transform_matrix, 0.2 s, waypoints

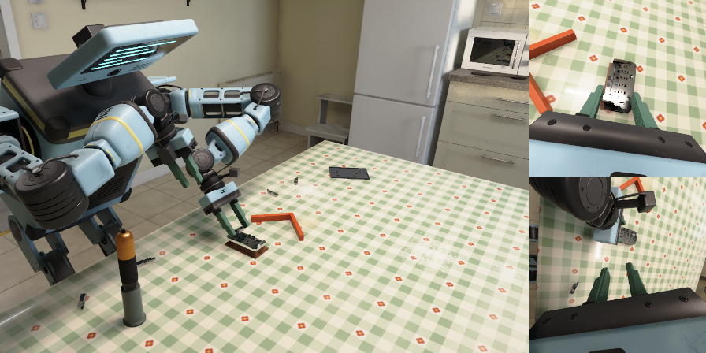R 403 57 974, 34 30 -89, 82 37 44, 30. L 468 163 809, 67 -1 -74, -1 -100 0, 49. Base. Camera 1111 -628 1429, -53 74 -41, 81 59 3
right matrix: -0.465 0.816 0.343 0.403 0.877 0.375 0.299 0.057 0.116 0.441 -0.890 0.974; gripper: 0.030
left matrix: 0.740 -0.010 0.673 0.468 -0.008 -1.000 -0.006 0.163 0.673 -0.001 -0.740 0.809; gripper: 0.049
base: 0.000 0.000 0.000

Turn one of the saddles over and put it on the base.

left matrix: 0.740 -0.010 0.673 0.468 -0.008 -1.000 -0.006 0.163 0.673 -0.001 -0.740 0.806; gripper: 0.042
